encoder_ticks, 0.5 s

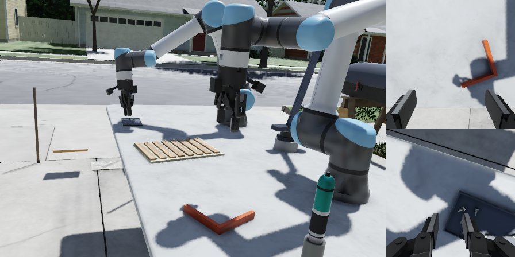R joints -16 24 102 118 80 147, 641 -404 77, -9 20 -98, 28 -94 -21, 32. L joints -16 -11 117 106 90 -15, 480 399 231, 0 0 -100, -1 100 0, 85. Camera 846 1185 443, -31 -91 -26, -95 31 7
1866,2316,3208,3387,2960,3717,32,1868,1928,3378,3259,3071,1873,85

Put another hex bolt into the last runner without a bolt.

1853,2330,3260,3525,3017,3889,32,1869,1928,3378,3259,3072,1874,85
